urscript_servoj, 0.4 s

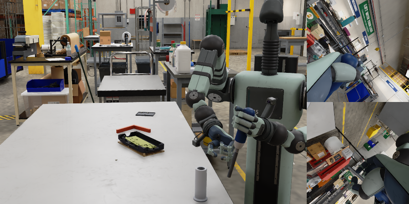R joints 138 -8 -1 104 -43 28 -124, 621 -34 193, 97 5 -25, -12 96 -26, 4, tips 14 28 91, 15 51 92, 6 37 62, -8 34 55. L joints 86 27 82 81 -35 26 -3, 692 11 354, 39 -83 40, -89 -45 -7, 0, tips 30 -53 87, 16 -30 66, 5 -27 63, -7 -23 60. Torso joints 625. Base. Camera 1616 261 589, -87 -45 -22, -45 89 -1
servoj([2.4034, -0.1407, -0.0174, 1.8185, -0.7437, 0.4917, -2.1674]) # right
rq_move(243) # right
set_thumb([0.014, 0.028, 0.091]) # right
set_index([0.015, 0.051, 0.092]) # right
set_middle([0.006, 0.037, 0.062]) # right
set_ring([-0.008, 0.034, 0.055]) # right
servoj([1.5024, 0.4649, 1.4374, 1.4097, -0.6110, 0.4585, -0.0474]) # left
rq_move(255) # left
set_thumb([0.030, -0.053, 0.087]) # left
set_index([0.016, -0.030, 0.066]) # left
set_middle([0.005, -0.027, 0.063]) # left
set_ring([-0.007, -0.023, 0.060]) # left
set_torso([0.625])
set_base([0.000, 0.000, 0.0000])

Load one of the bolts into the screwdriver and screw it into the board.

servoj([2.4048, -0.1412, -0.0173, 1.8204, -0.7440, 0.4929, -2.1683]) # right
servoj([1.5052, 0.4671, 1.4378, 1.4139, -0.6065, 0.4604, -0.0473]) # left
set_thumb([0.028, -0.063, 0.080]) # left
set_index([0.017, -0.037, 0.043]) # left
set_middle([0.005, -0.036, 0.041]) # left
set_ring([-0.009, -0.036, 0.039]) # left
set_base([0.000, 0.000, -0.0002])
